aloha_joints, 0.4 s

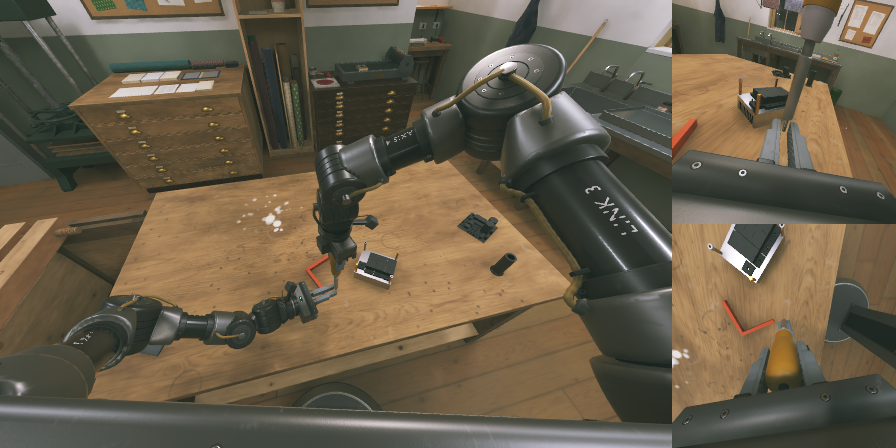R joints 107 -5 -119 100 -57 12 74, 454 14 286, 0 1 -100, -87 -50 -1, 34. L joints 37 33 -105 89 32 8 -134, 449 27 112, 47 -87 -16, -88 -48 0, 11. Torso joints 867. Base. Camera 129 3 800, 66 2 -75, 3 -100 0
[0.651, 0.569, -1.839, 1.555, 0.554, 0.139, -2.344, 0.10, 1.865, -0.094, -2.069, 1.738, -1.000, 0.207, 1.299, 0.31, 0.867, 0.000, 0.000, 0.000]

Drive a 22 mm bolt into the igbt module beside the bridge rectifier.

[0.676, 0.713, -1.874, 1.667, 0.505, 0.120, -2.356, 0.10, 1.874, -0.031, -2.074, 1.722, -1.015, 0.227, 1.349, 0.00, 0.866, 0.000, 0.000, 0.000]
